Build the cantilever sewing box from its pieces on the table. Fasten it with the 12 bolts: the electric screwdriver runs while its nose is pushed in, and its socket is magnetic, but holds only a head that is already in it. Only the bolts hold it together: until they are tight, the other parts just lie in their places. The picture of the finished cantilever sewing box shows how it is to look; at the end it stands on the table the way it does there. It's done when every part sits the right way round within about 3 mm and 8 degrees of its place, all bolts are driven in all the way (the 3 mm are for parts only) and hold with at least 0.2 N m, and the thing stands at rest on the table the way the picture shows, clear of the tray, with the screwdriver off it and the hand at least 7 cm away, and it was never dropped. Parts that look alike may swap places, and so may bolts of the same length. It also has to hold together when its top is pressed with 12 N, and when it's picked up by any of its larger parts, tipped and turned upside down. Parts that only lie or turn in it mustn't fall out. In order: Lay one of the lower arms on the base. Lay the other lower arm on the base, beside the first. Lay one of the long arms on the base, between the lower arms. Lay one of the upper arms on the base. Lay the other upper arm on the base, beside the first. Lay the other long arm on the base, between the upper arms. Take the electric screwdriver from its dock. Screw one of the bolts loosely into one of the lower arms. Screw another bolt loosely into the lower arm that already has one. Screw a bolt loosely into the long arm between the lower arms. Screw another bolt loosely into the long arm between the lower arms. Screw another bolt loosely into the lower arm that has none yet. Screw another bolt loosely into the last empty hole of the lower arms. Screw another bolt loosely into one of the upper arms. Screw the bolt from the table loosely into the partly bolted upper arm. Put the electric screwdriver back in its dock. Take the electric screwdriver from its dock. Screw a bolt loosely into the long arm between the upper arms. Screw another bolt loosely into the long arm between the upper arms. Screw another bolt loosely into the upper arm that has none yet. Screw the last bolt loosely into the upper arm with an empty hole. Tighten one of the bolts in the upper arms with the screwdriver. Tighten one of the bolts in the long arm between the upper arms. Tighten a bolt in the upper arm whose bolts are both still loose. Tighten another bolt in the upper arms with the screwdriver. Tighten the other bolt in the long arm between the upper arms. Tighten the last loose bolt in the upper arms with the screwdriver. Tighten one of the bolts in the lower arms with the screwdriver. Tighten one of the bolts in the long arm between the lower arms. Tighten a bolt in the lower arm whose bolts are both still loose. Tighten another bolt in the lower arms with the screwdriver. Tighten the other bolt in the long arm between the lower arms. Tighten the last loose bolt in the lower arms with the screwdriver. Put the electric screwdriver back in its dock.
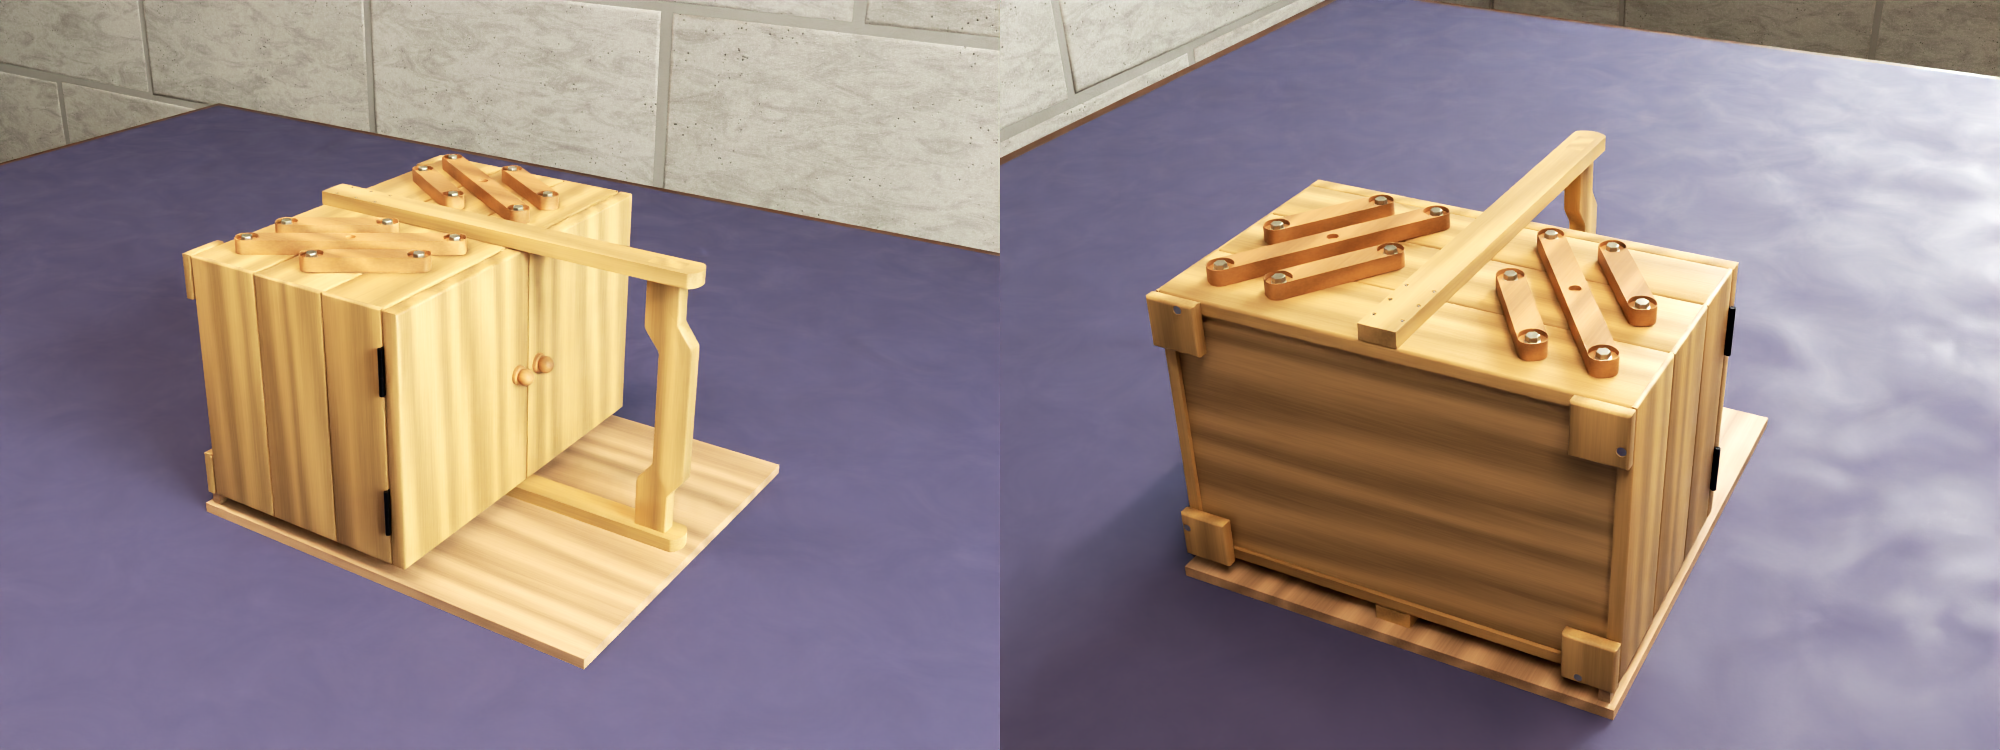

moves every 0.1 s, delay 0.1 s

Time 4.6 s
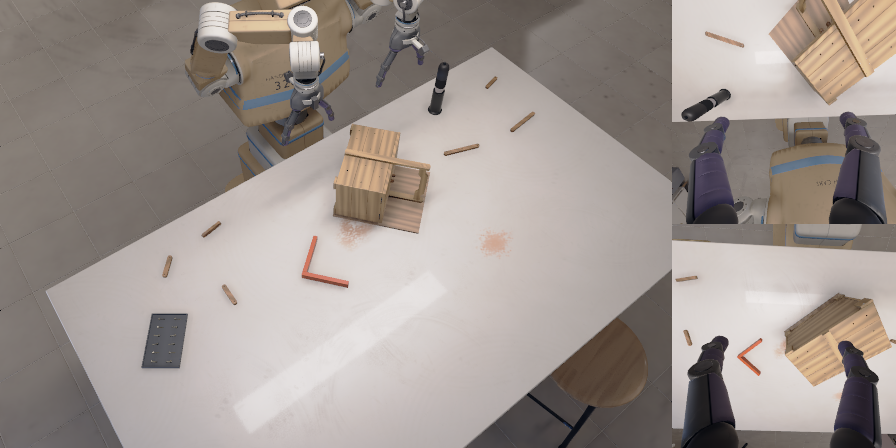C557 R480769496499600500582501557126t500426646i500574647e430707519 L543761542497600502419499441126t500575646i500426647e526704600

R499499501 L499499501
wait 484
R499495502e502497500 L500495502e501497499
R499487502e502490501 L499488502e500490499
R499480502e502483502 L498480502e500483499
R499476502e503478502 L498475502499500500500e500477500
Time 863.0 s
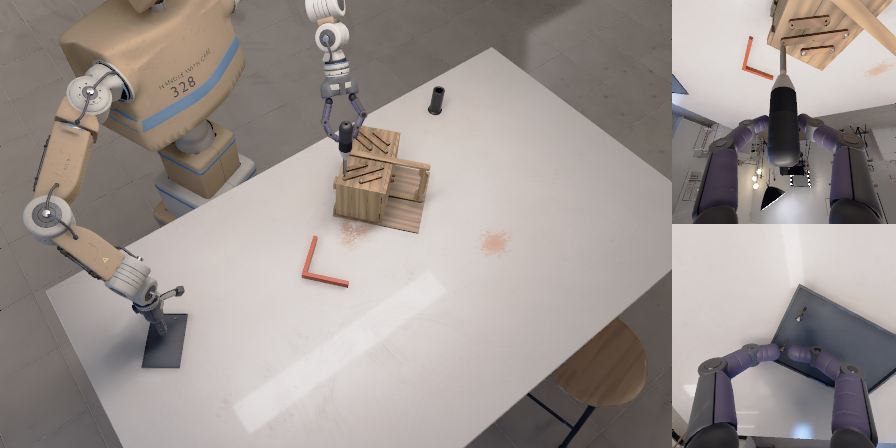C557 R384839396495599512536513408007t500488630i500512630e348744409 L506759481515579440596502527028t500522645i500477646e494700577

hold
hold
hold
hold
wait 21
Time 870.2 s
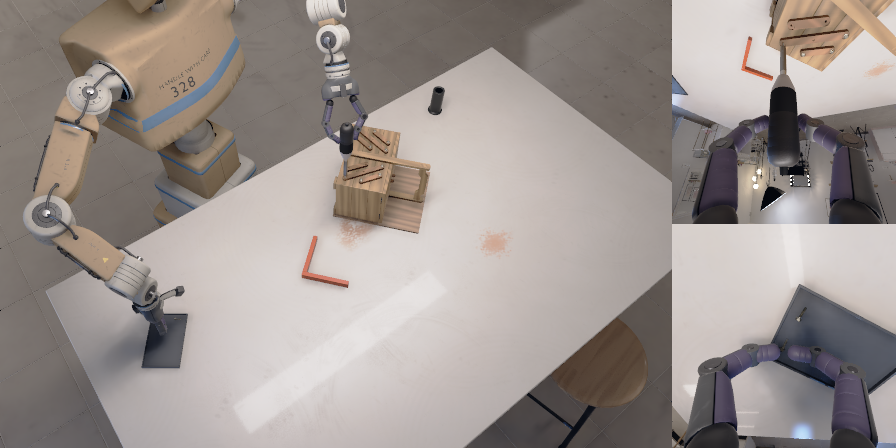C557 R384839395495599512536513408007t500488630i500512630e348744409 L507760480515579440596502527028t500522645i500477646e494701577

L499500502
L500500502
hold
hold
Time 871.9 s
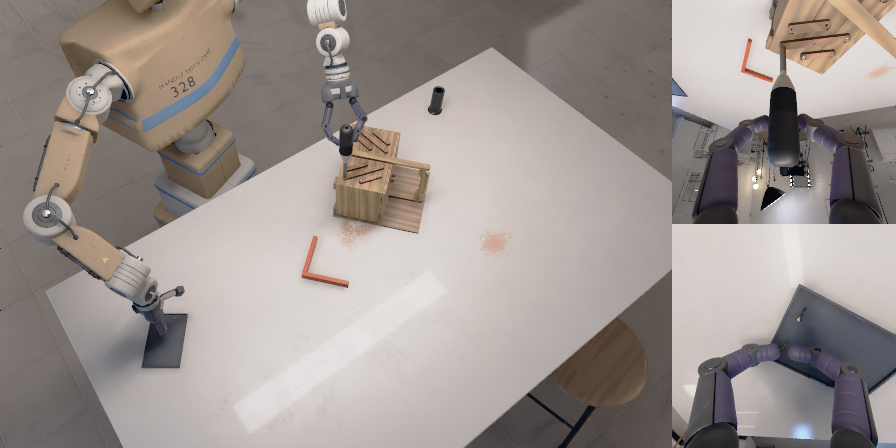C557 R384839396495599512536513408007t500488630i500512630e348744409 L507763481515579440596502527028t500522645i500477646e495702577

hold
hold
hold
hold
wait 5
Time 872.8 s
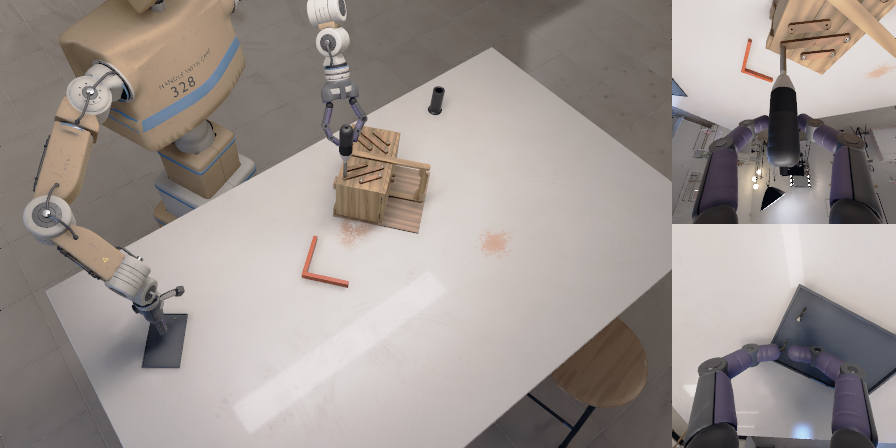C557 R384839396495599512536513408007t500488630i500512630e348744409 L507763481515579440596502527028t500522645i500477646e495702577

hold
hold
hold
hold
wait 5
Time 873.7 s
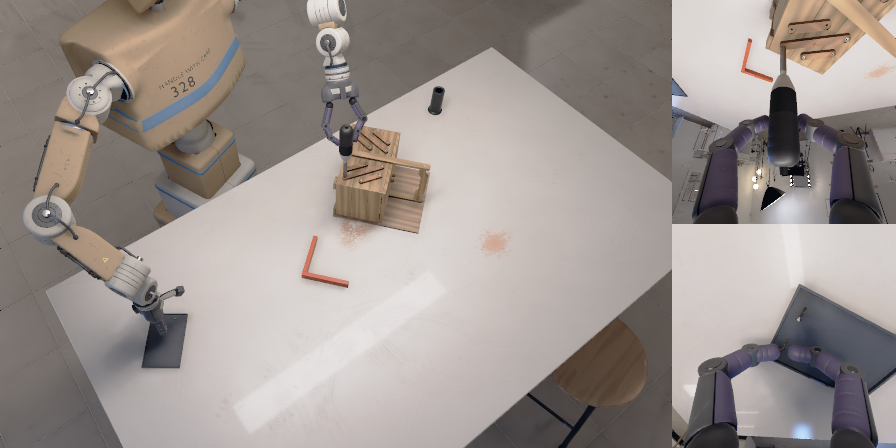C557 R384839396495599512536513408007t500488630i500512630e348744409 L507763481515579440596502527028t500522645i500477646e495702577

hold
hold
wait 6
L500499502
L500501502
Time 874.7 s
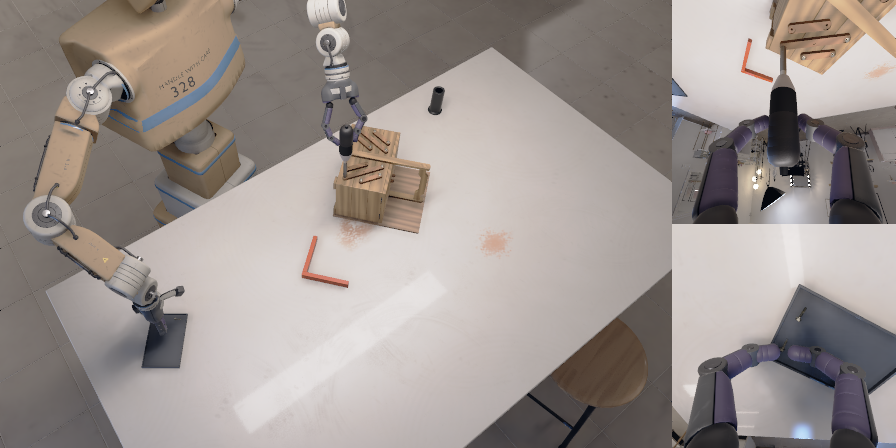C557 R384839396495599512536513408007t500488630i500512630e348744409 L507763481515579440596502527028t500522645i500477646e495702577

L500503502
L499504502
L499504502
L500504502
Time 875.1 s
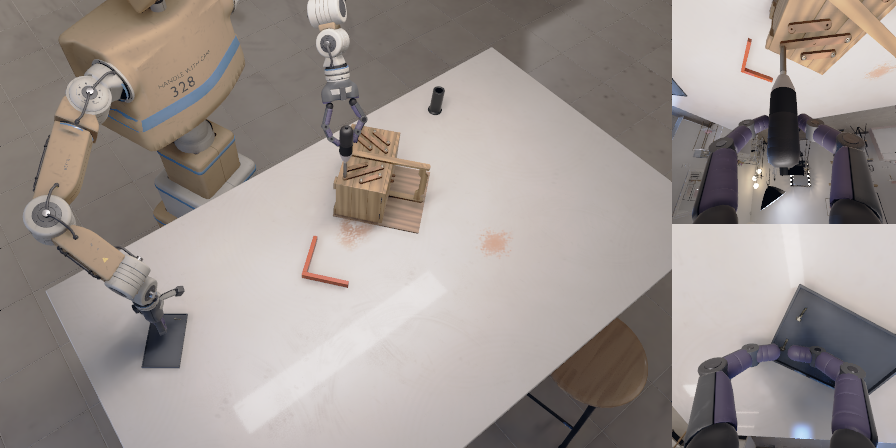C557 R384839396495599512536513408007t500488630i500512630e348745409 L507763481516578440596502527028t500522645i500477646e495703577

L500504502
hold
hold
hold
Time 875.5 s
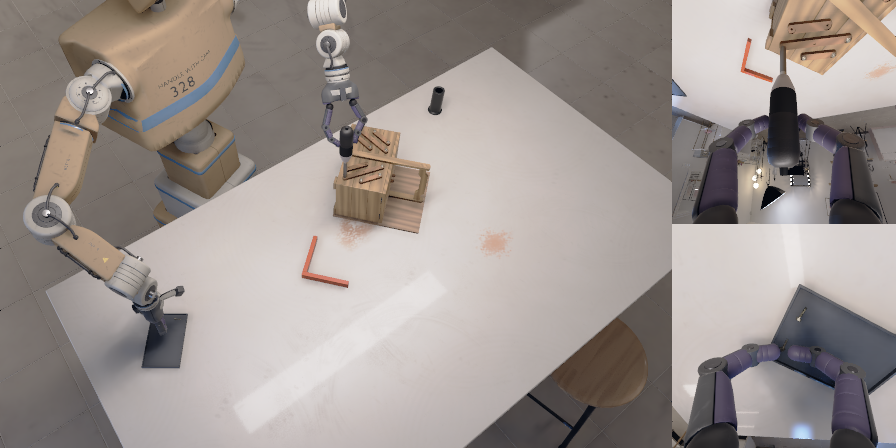C557 R384839396495599512536513408007t500488630i500512630e348745409 L507764481516578440596502527028t500522645i500477646e495703577

hold
hold
hold
hold
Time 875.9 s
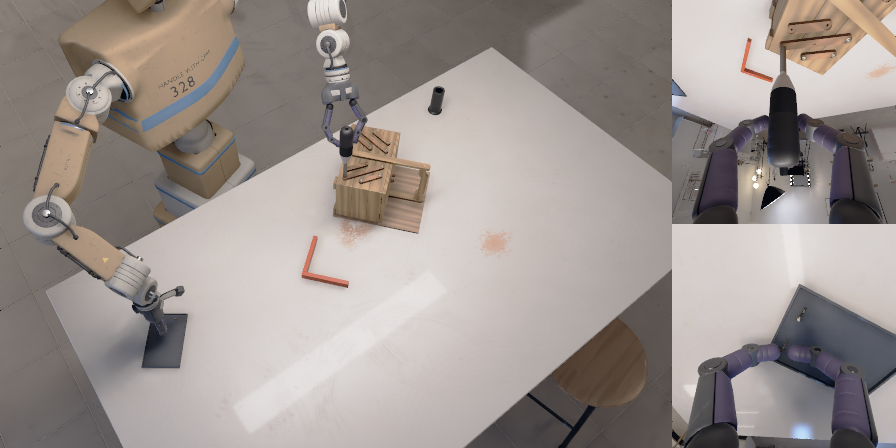C557 R384839396495599512536513408007t500488630i500512630e348745409 L507764481516578440596502527028t500522645i500477646e495703577

hold
hold
hold
L500501502
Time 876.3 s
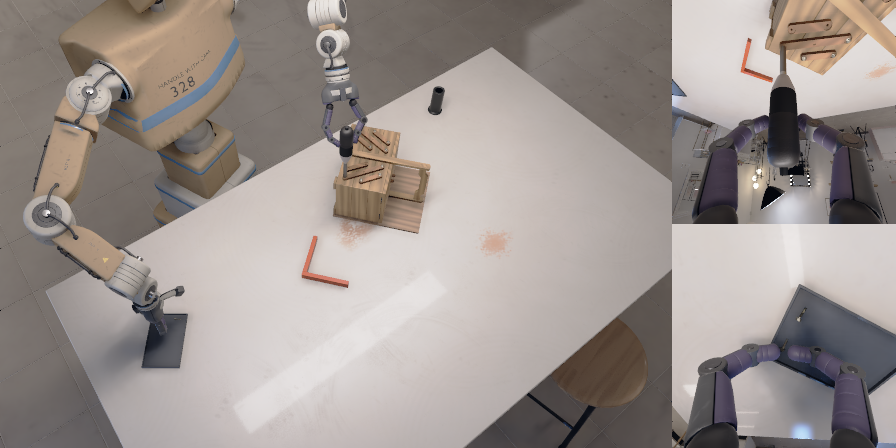C557 R384839396495599512536513408007t500488630i500512630e348745409 L507764481516578440596502527028t500522645i500477646e495703577

L500499502
L499497502
L499496502
L499495502
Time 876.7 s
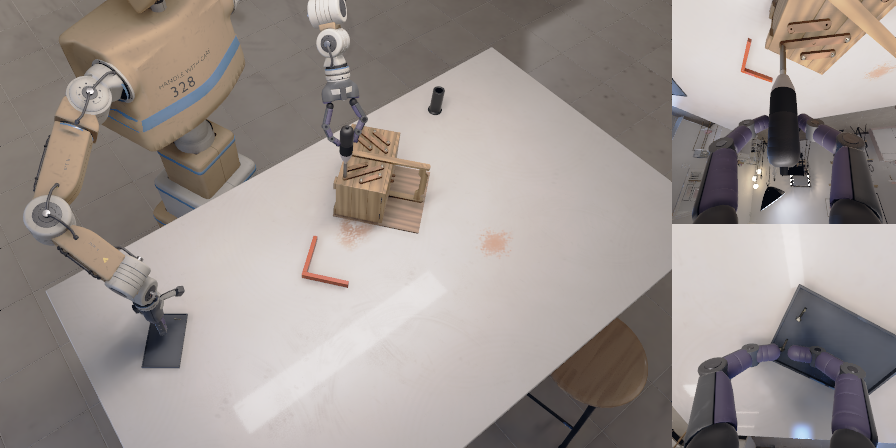C557 R384839395495599512536513408007t500488630i500512630e348745409 L507763481515579440596502527028t500522645i500477646e495702577

L499493502
L499490502
L498489502
L498490502
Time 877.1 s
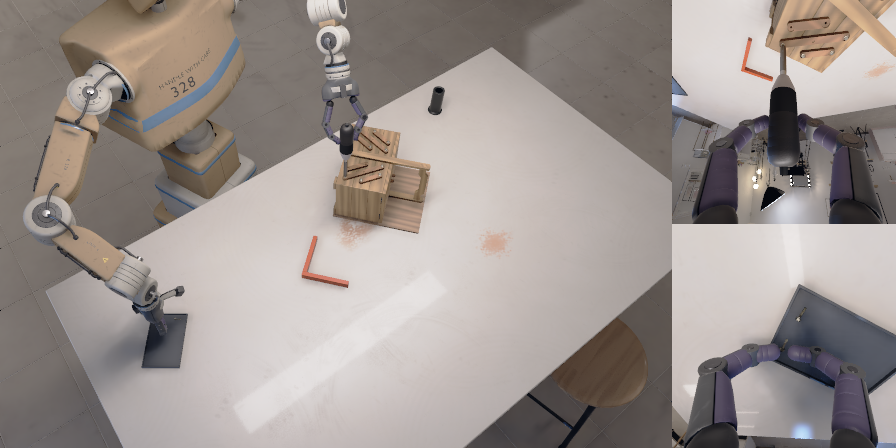C557 R384839395495599512536513408007t500488630i500512630e348744409 L507761481515579440596502527028t500522645i500477646e495701577

L499492502
L500494502
L500495502
hold
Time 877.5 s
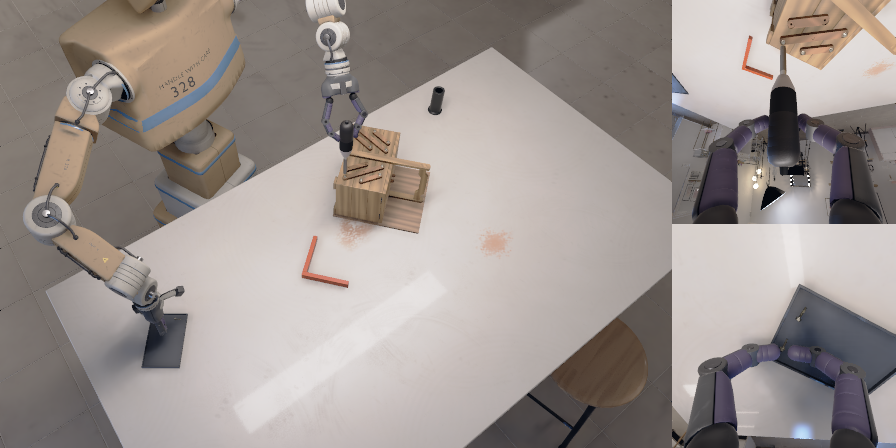C557 R384839395495599512536513408007t500488630i500512630e348744409 L507758481515579440596502527028t500522645i500477646e494700577

hold
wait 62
R500500502
R500502502500501500500
R500502502
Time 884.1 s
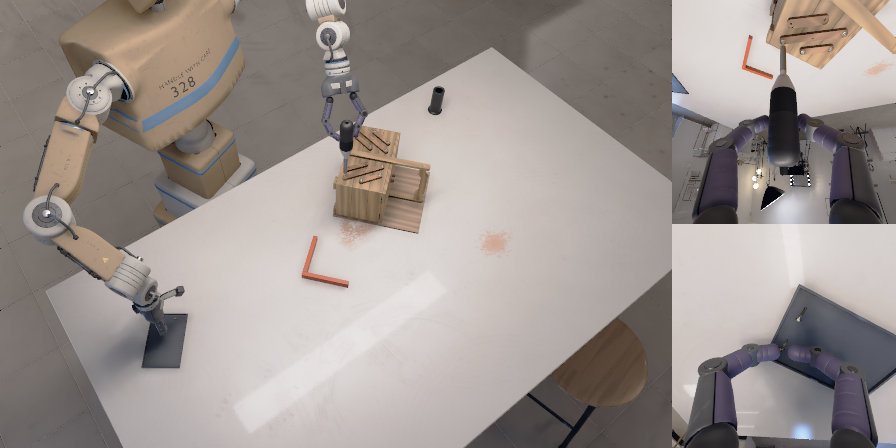C557 R384840396495599512536513408007t500488630i500512630e348745409 L507758481515579440596502527028t500522645i500477646e494700577

R500502501
R499502501
R499502501
R500502501
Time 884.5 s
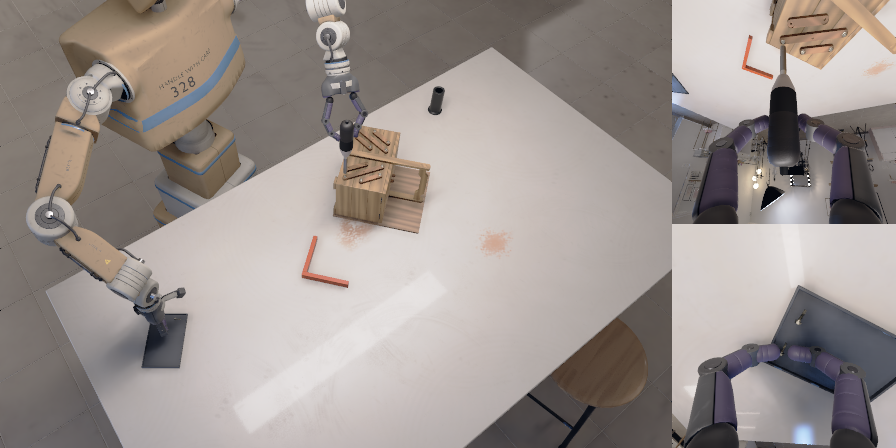C557 R384841396495599512535513407007t500488630i500512630e348746409 L507758481515579440596502527028t500522645i500477646e494700577

R500501501
R499498502
hold
R500498501
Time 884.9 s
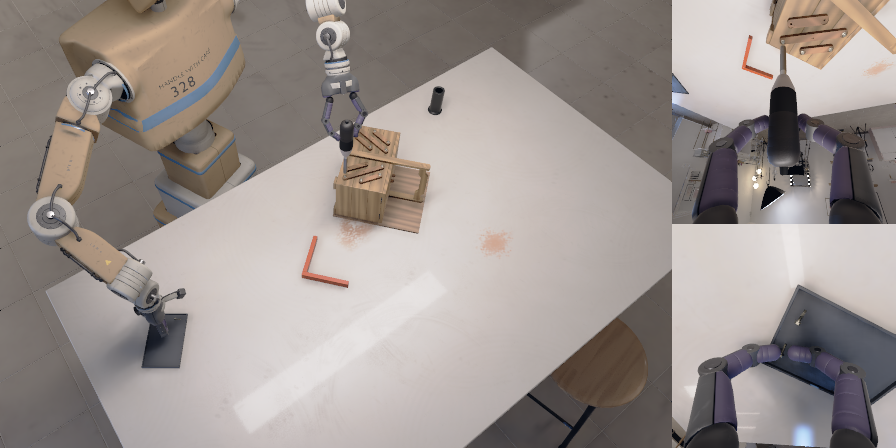C557 R384842396495599512535513407007t500488630i500512630e349746409 L507758481515579440596502527028t500522645i500477646e494700577

hold
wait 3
R499499502
R499500502t500504500i500497500
R499501502t500505500i500495500
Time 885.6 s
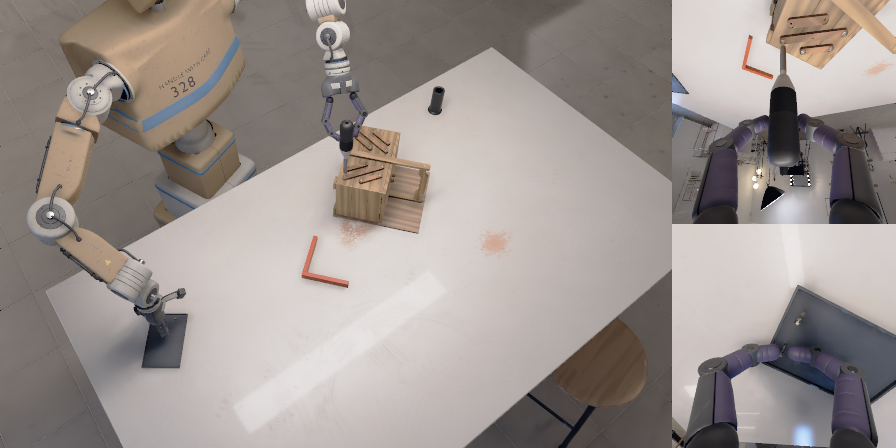C557 R384842396495599512535513407007t500488630i500512630e349746409 L507758481515579440596502527028t500522645i500477646e494700577

hold
Rt500504501i500496501
Rt500499500i500500501
Rt500501499i500497499
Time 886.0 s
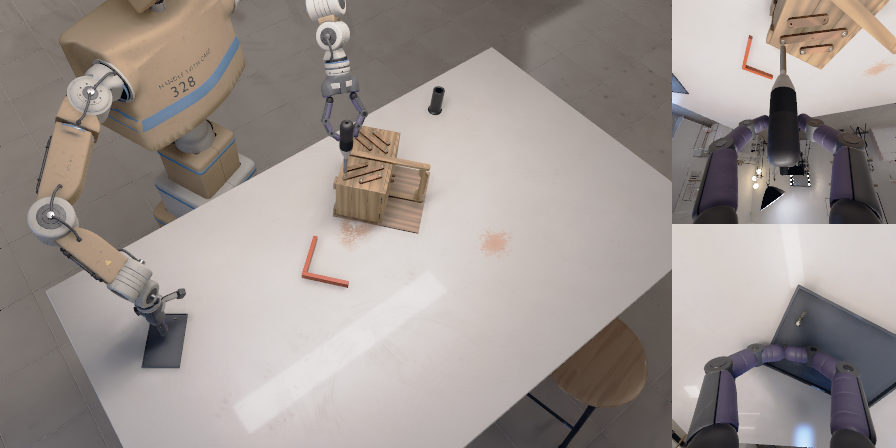C557 R384842396495599512535513407000t500493630i500507630e349746409 L507758481515579440596502527028t500522645i500477646e494700577

Rt500503497i500493496
R499497502t500505497i500492495
R500495501499500500500
R500494497496500499500t500506497i500491495
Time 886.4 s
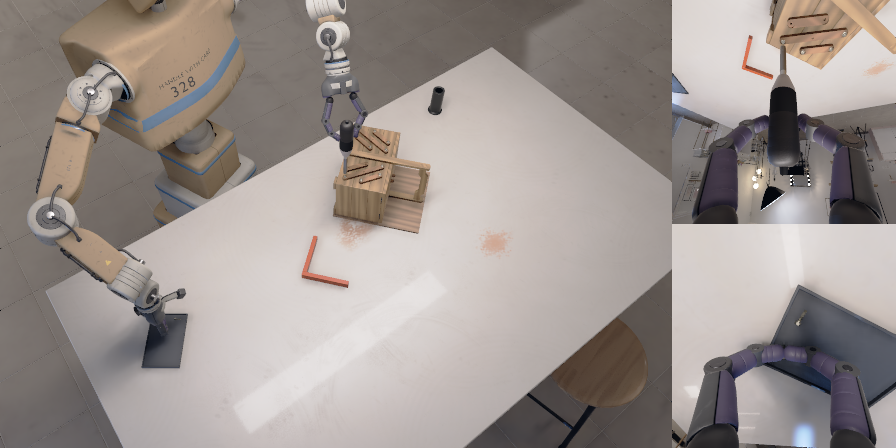C557 R384842396495599512535513407000t500493629i500507630e348746409 L507758481515579440596502527028t500522645i500477646e494700577

R499496492492500497500
R498498489490500496500
R498499489490500495500
R499500493493500496500
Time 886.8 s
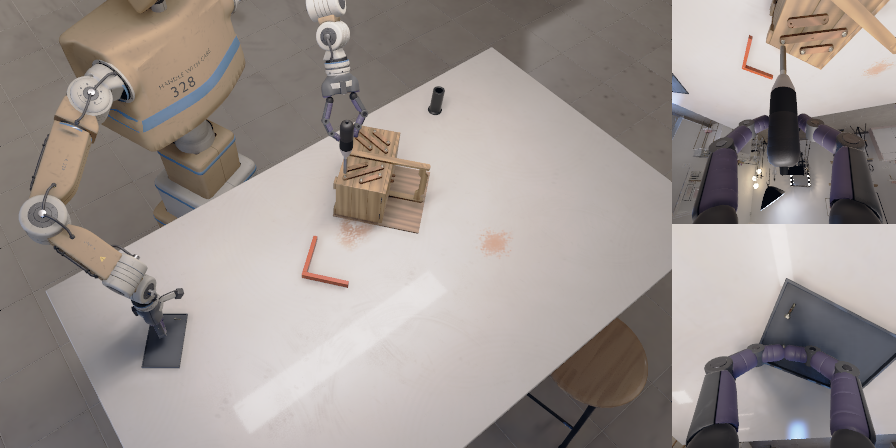C557 R384842392499600502535503407000t500493630i500507630e344744409 L507758481515579440596502527028t500522645i500477646e494700577

R499502497496500498500
R500503500
R499503501t500504497i500492495
R499503501t500502499i500496498
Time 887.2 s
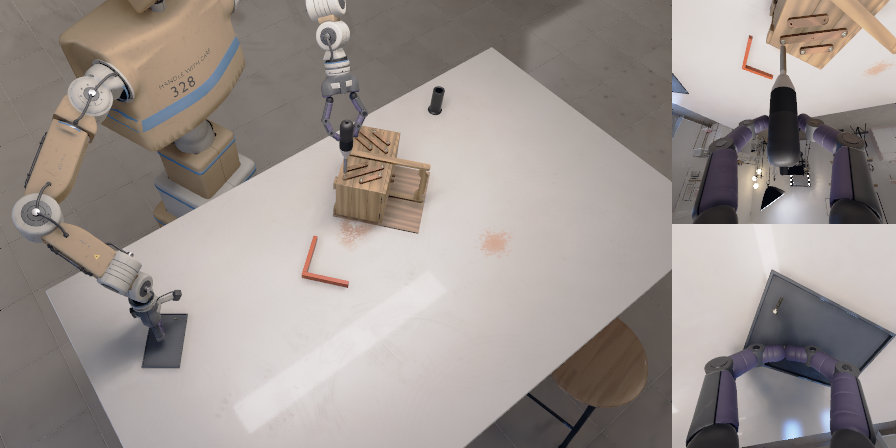C557 R384843389502600495535495407000t500493629i500507630e342744410 L507758481515579440596502527028t500522645i500477646e494700577

Rt500499500i500501500
Rt500497501i500503501
hold
Ri500502501
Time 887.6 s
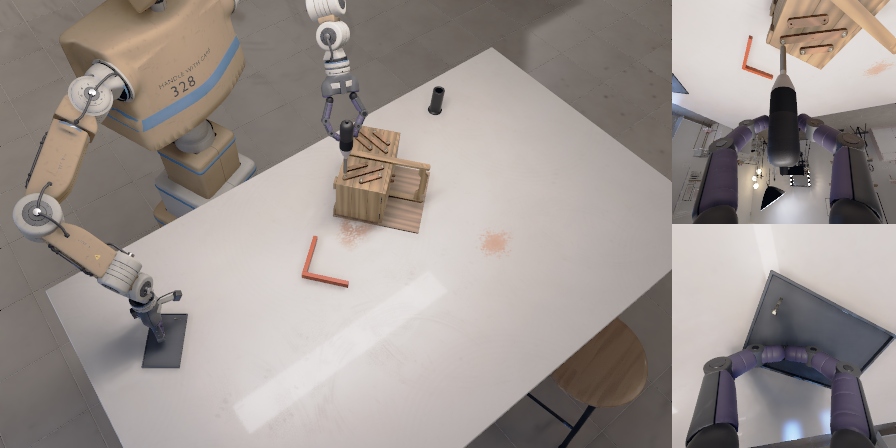C557 R384843389502600495535495407000t500492628i500508629e342744410 L507758481515579440596502527028t500522645i500477646e494700577

Rt500501502i500498501
Rt500502502i500497501
Rt500500502
Rt500499500i500498499
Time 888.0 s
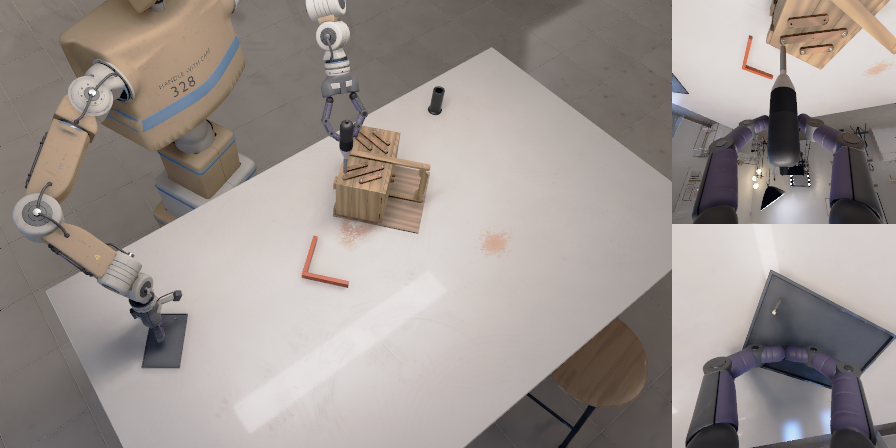C557 R384843389502600495535495407000t500493628i500507630e342744410 L507758481515579440596502527028t500522645i500477646e494700577

Rt500500499i500496497
Ri500497498
Rt500502500i500496499
R498496502t500503500i500495498
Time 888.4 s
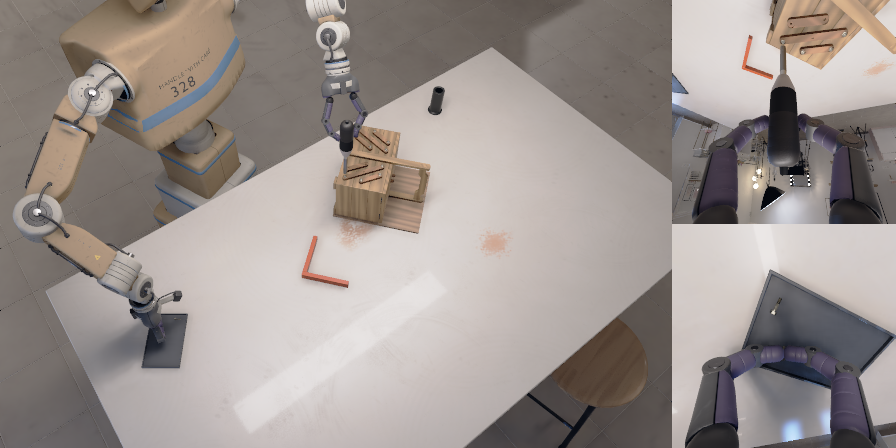C557 R384843389502600495535495407000t500492628i500507629e342744410 L507758481515579440596502527028t500522645i500477646e494700577

R499492502
R500488502t500504498i500494497
R499486502t500505497i500493496
R499489501i500492495
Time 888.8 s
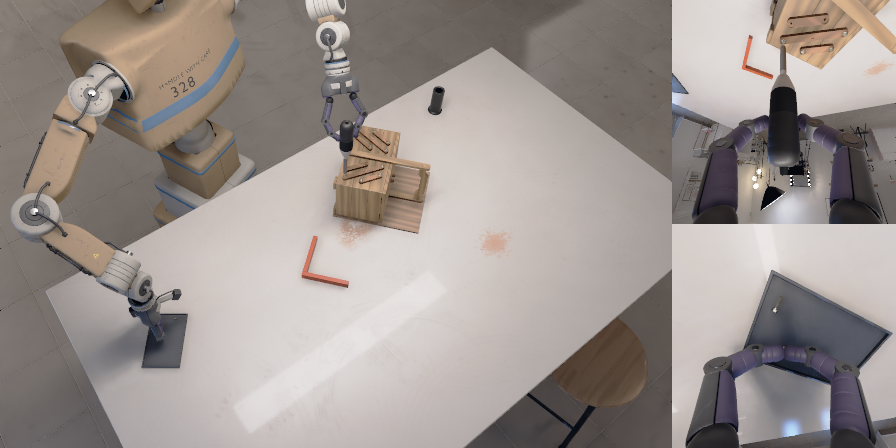C557 R384841389502600495535495407000t500493629i500506630e341743409 L507758481515579440596502527028t500522645i500477646e494700577

R500495501i500491495
Rt500505497
hold
Ri500493496
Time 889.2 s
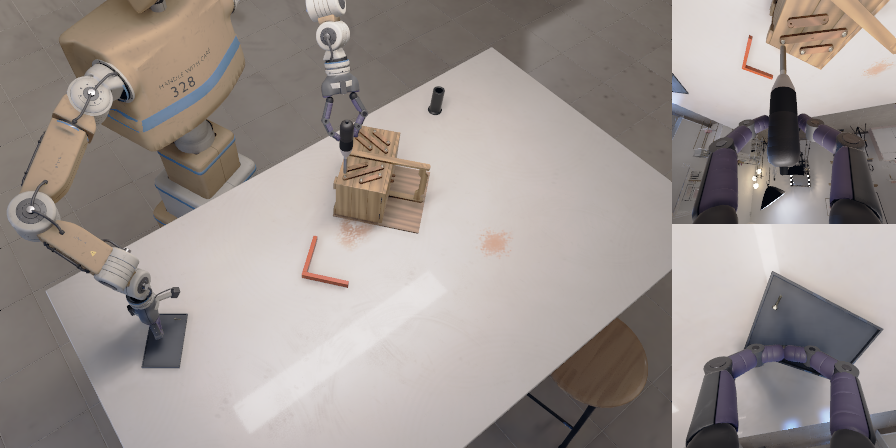C557 R384839389502600496535495407000t500493629i500506630e340742409 L507758481515579440596502527028t500522645i500477646e494700577

Rt500502499i500496498
hold
Rt500503499
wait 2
Rt500503498
hold
R500495502 L499497502
R500489502 L499496502
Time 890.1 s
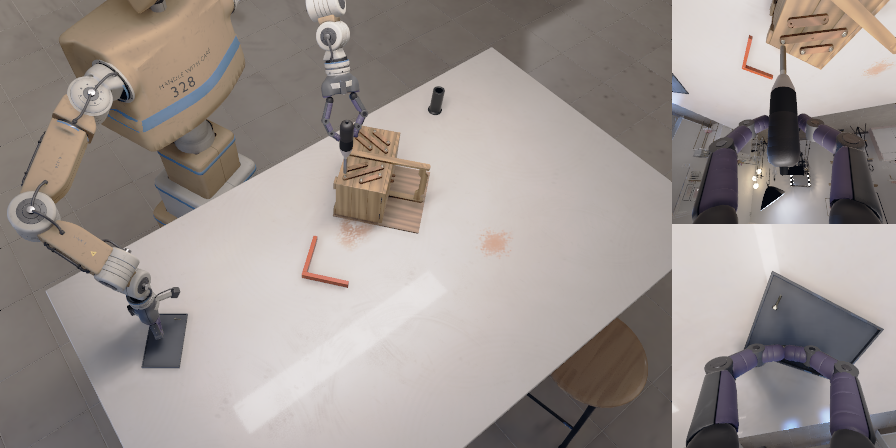C557 R384839389502600496535495407000t500493629i500506630e340742409 L507758481515579440596502527028t500522645i500477646e494700577

R503481506501495498500 L499493502
R509474514503487495500 L498491502
R517473524504478490500 L495489502500501500500
R523477533505469485500 L491488503500502500500
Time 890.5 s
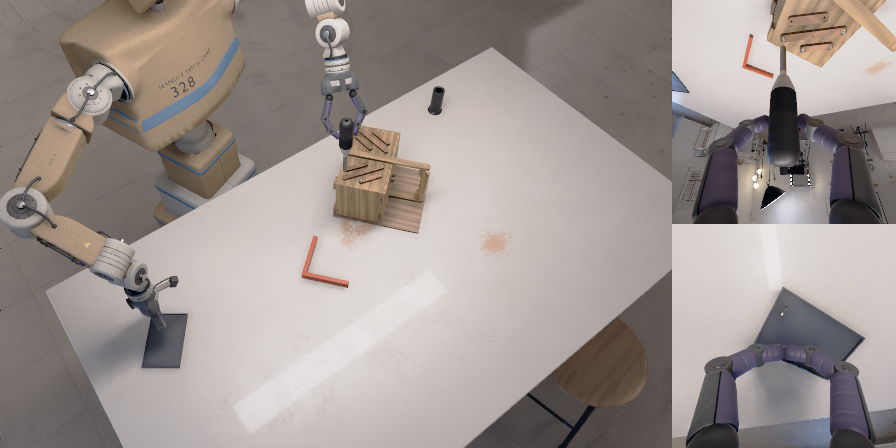C557 R387830393508600499547495412000t500493629i500506630e337739410 L506756481515579440596502527028t500522645i500477646e493699577

R527481539505464482500 L487486505500503500500
R529483540503464480500 L484486506500503500500
R530483542500464477500 L481486505500504500500
R529484543498465476500 L480485506500505500500
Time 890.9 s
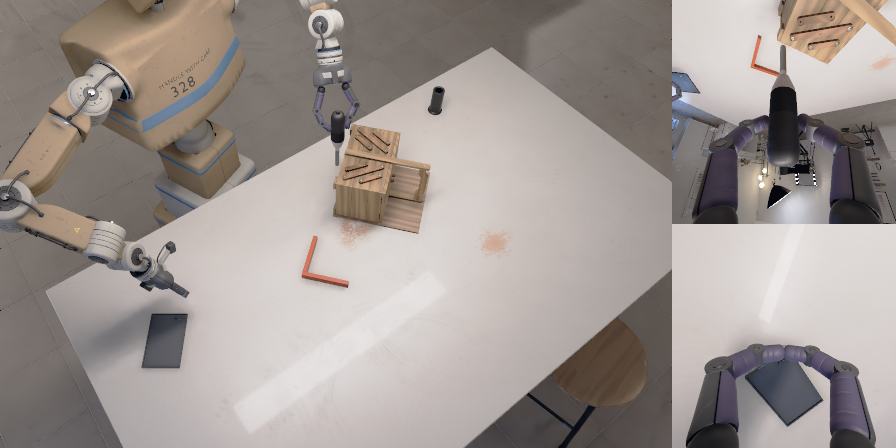C557 R400823409532594513582480447000t500493629i500506630e331735411 L500751482513579440597502523028t500522645i500477646e492696579

R529484543496466475500 L479485507500505500500
R529484543494468474500 L479487506500505500500
R530484543492469472500 L478488506500505500500
R530484543491470470500i500496498 L477489507500505500500
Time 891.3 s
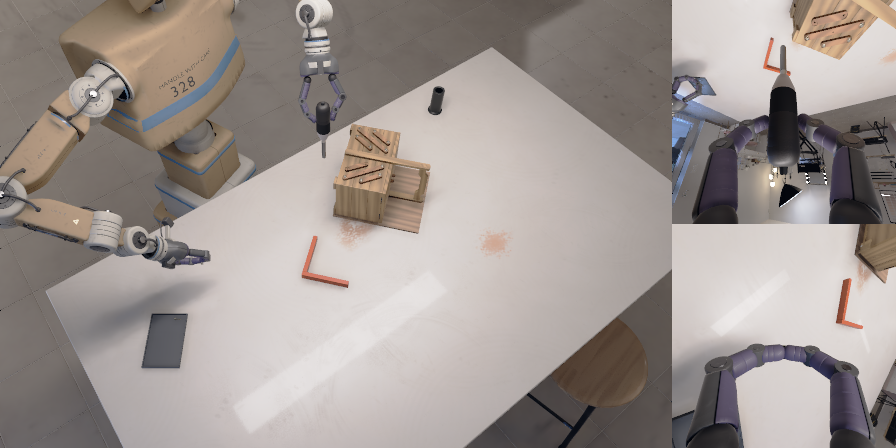C557 R415816429556577529581441500000t500493629i500506630e327734413 L490745484508579439599501514028t500522645i500477646e491692581

R529484542489473469500 L477490507500505500500
R528485541487476468500 L476491507500505500500
R528485543485477466500 L474492507500505500500
R528484542484480466500e516522498 L475495506500504501500e497494500
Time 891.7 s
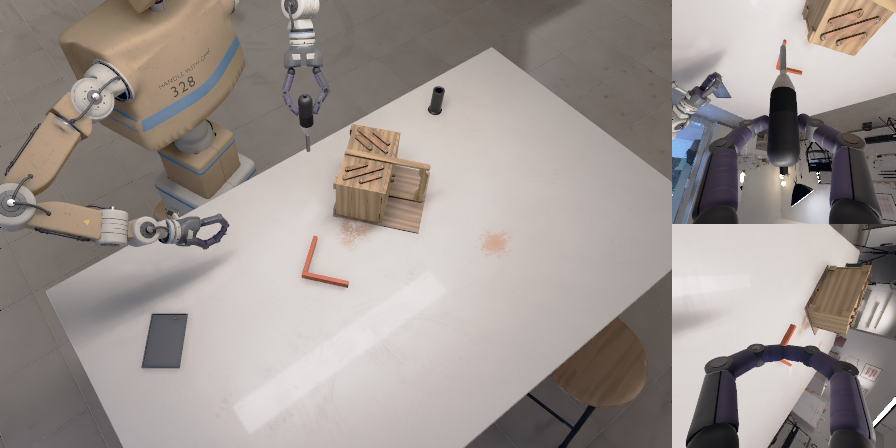C557 R427810444572557540546418535000t500493629i500506630e329738412 L481742486504579439600501508028t500522645i500477646e490690582

R529483543483483465500 L476497506500505501500
R531484544481485464500 L476497506500505500500
R531486544480488464500 L477499506500505500500
R531485544480491463500 L478500506500504500500
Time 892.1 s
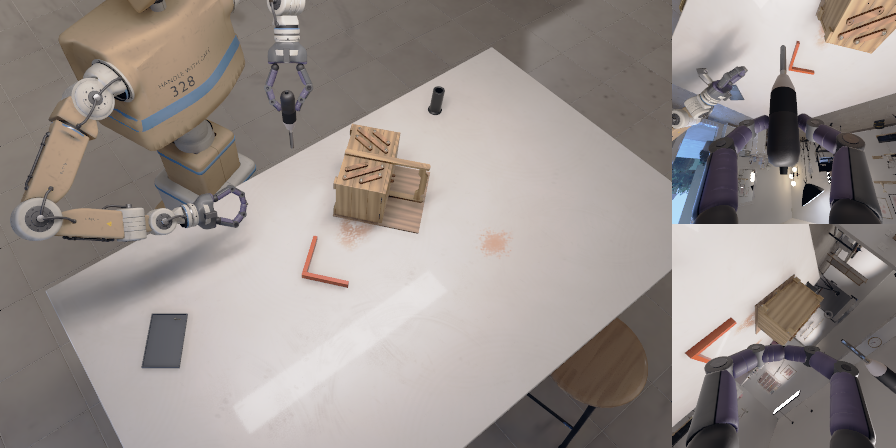C557 R444802464583526549484426565000t500493629i500506630e340754413 L469742489499579439600501500028t500522645i500477646e489688582

R530485544480494463500e534543514 L482503506499503500500
R530486544480497463500t500503498 L488507505499502500500
R529487541481500465500 L493508504500502501500
R528488539482502467500 L496507502
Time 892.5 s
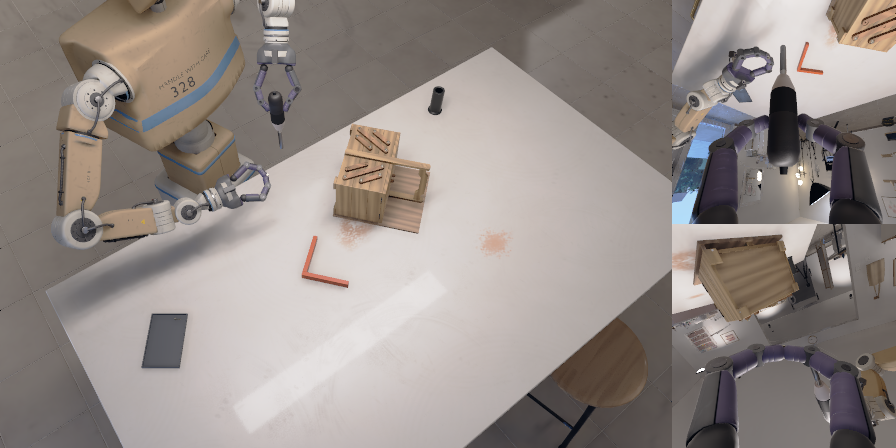C557 R457795479586498551452462579000t500493629i500506630e351767418 L463744490497578438600501497028t500522645i500477646e489689582

R521491530486503475500 L499505501
R513493520491503483500 L499503501
R507495511495502491500
R502498505498501497500
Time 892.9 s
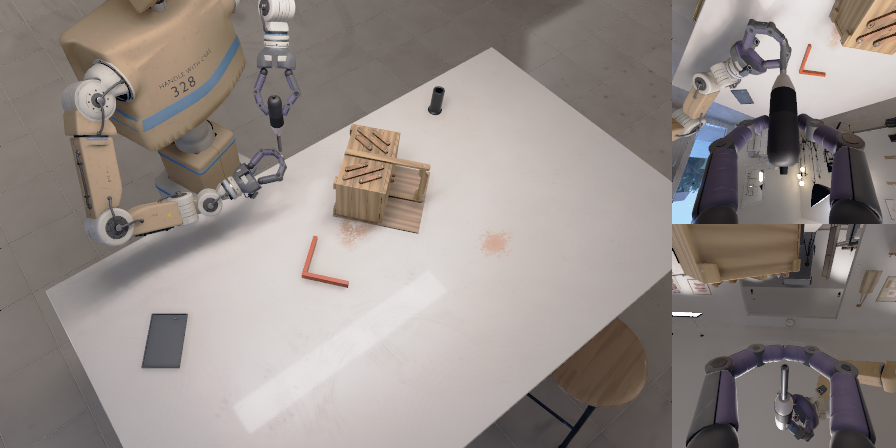C557 R465791490584479551447495585000t500494629i500506630e363780428 L463747490497579438600501496028t500522645i500477646e490691581

hold
R499499501
R499499501500500500500
hold
R500499501
